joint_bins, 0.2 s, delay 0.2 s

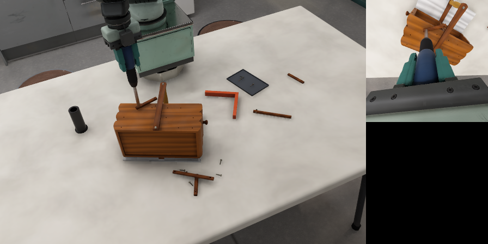R joints 21 14 -4 113 5 49 -38, 388 -199 337, 8 1 -100, -16 99 0, 34. Camera 1240 -337 920, -67 22 -70, 39 92 -8

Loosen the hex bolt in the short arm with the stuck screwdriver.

128 128 128 128 128 128 128 0
